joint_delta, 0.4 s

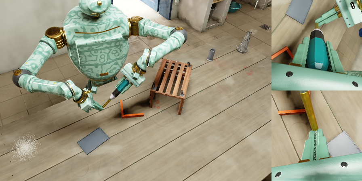R joints 90 41 -73 98 -101 83 -61, 539 -84 169, 0 59 -81, 100 0 0, 2. L joints 116 35 -91 93 -76 71 -12, 541 30 280, -1 -67 -74, -71 -52 47, 29. Torso joints 226. Base. Camera 1276 -119 1038, -66 21 -72, 29 96 1

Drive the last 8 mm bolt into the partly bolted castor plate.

R497500503501502496500515 L499499500500501499500471 B500500500
